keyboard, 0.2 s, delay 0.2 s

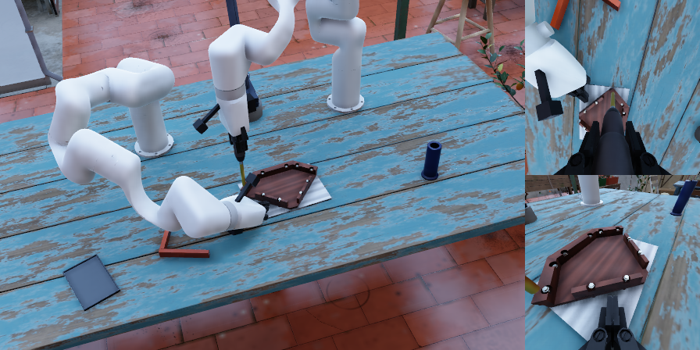R -82 1082 1074, 56 52 65, 76 0 -65, 0. L -131 905 1153, 2 100 0, -43 1 90, 33. Camera 1113, -5 67 74, 100 7 0

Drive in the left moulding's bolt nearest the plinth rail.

L> d3 f2 w1 x33
